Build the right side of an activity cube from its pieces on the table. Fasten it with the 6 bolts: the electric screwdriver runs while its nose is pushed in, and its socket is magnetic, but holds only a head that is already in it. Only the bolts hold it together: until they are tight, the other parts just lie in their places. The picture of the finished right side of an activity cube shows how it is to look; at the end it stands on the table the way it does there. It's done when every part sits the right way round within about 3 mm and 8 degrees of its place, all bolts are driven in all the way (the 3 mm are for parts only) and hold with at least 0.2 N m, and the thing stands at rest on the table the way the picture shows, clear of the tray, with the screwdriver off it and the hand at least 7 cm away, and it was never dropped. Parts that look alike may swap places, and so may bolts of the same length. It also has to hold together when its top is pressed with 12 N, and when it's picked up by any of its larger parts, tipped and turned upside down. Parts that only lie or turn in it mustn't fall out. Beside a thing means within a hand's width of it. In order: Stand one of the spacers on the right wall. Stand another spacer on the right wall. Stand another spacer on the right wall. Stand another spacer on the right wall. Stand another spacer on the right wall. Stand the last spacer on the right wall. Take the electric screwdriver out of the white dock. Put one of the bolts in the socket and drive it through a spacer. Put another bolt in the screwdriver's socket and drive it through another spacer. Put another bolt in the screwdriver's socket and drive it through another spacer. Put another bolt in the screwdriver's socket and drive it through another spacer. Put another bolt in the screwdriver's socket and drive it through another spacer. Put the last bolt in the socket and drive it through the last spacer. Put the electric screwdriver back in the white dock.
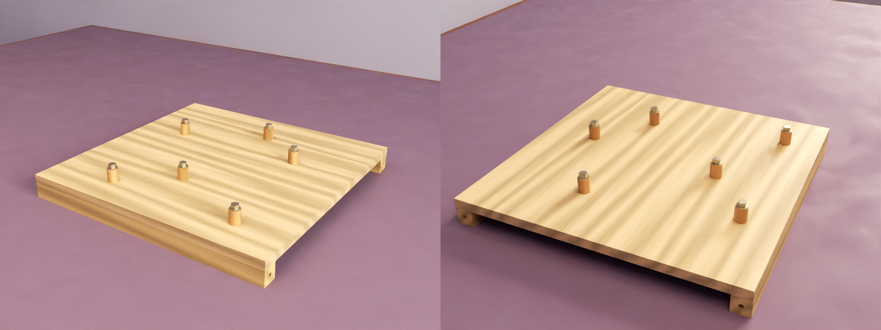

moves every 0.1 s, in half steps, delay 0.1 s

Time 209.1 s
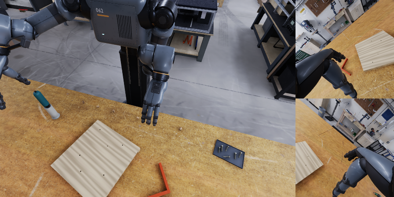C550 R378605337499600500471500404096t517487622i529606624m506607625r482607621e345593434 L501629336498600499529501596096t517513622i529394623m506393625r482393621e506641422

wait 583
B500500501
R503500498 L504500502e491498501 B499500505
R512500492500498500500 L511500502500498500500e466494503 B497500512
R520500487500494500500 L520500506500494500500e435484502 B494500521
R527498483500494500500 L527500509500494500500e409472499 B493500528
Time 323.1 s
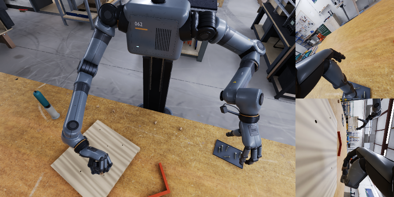C550 R449683287517560422597478505000t517535607i525557609m506545564r486543556e419631405 L592653305498600499481501598096t517513622i529394623m506393625r482393621e630605410

R500522500
R500524500
R500520500
R498518501
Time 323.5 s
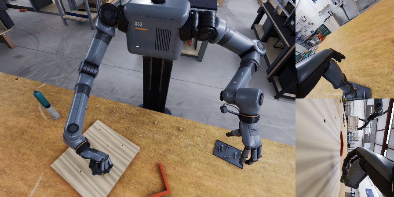C550 R449688286518560422597478505000t517535607i525557609m506545564r486543556e421632404 L592653304498600499481501598096t517513622i529394623m506393625r482393621e630605410

R498516501
R498512501
R498510501
R500508500
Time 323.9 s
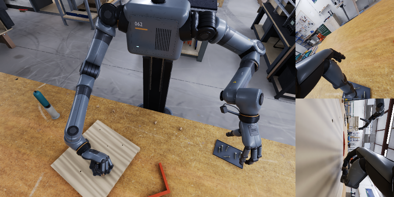C550 R449691287517560422597478505000t517535607i525557609m506545564r486543556e422632403 L592653305498600499481501598096t517513622i529394623m506393625r482393621e630605410

R503506501
hold
Rt501503499i500497498
Rt500501500i500499500
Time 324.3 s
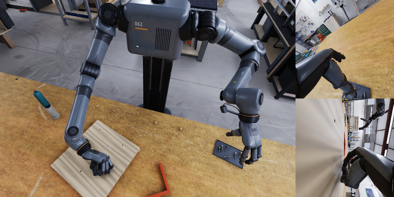C550 R449691287517560422597478505000t517534607i525556608m506545564r486543556e423632403 L592653305498600499481501598096t517513622i529394623m506393625r482393621e630605410

Rt500499500i500501500
R500502500t500498500i500502500
Rt500497500i500503500
Ri500503500m500500501r500500501
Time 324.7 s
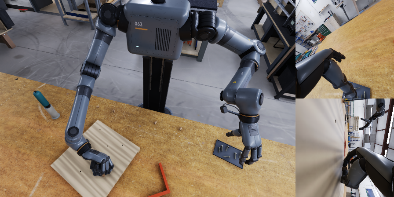C550 R449692287517560422597478505002t517533608i525558609m506545564r486543556e423632403 L592653304498600499481501598096t517513622i529394623m506393625r482393621e630605410

Ri500503500m500499505r500499505
Rt501500500m500498507
Rt501496500i501504500m500499507r500499505
Rt501494500i501506500m500500506r500499505
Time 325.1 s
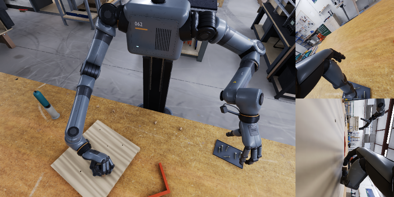C550 R449692287518560422597478505005t517531607i525562609m506543571r487542562e423632403 L592653305498600499481501598096t517513622i529394623m506393625r482393621e630605410

Rt500495500r500499504
Rr500499503
hold
Rm500500501r500500501
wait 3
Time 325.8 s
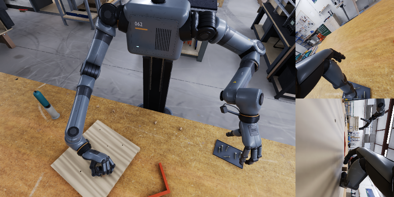C550 R449692287517560422597478505013t517526607i526567609m506543575r487541566e423632403 L592653305498600499481501598096t517513622i529394623m506393625r482393621e630605410

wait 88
R500490500
R502472499
R504450500503504501500
R511430502508514505500e455490534
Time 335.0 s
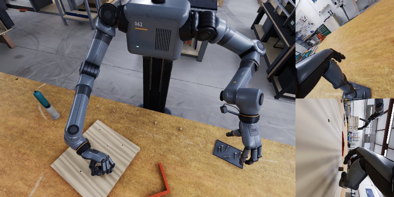C550 R449686286516561422598478504013t517526607i526567609m506543575r487541566e420632405 L592653304498600499481501598096t517513622i529394623m506393625r482393621e630605410

R523416506511520510500
R535414510513524513500
R542416513515524516500e473486513
R544420517514522522500
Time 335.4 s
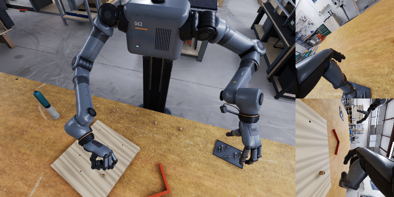C550 R455668289498569428598489486013t517526607i526567609m506543575r487541566e410628410 L592653305498600499481501598096t517513622i529394623m506393625r482393621e630605410

R542432521514522525500
R541442526512522526500
R543452534511522528500
R547460539511524528500
